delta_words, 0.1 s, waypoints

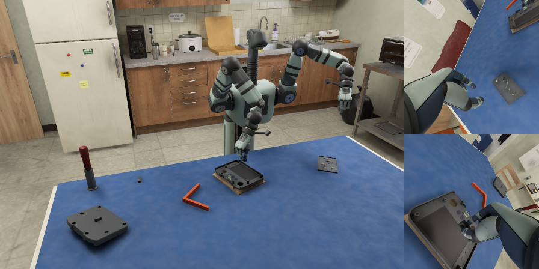R 179 744 1238, 5 100 4, -75 6 -66, 2, tips 14 28 104, 14 48 106, 6 38 53, -8 37 47. L 685 578 1400, 0 100 1, 25 -1 97, 13, tips 13 -21 104, 13 -58 105, 6 -37 62, -8 -34 55. Base. Camera 1615, -1 44 90, 100 3 0

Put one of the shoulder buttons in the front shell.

R left 36 down 4 cw 9 tipleft 1 close 2t501510497i502489496m500500500r500500500 L right 0 tipaway 0 close 1t500500500i500500500m500500500r500500500 B500500500
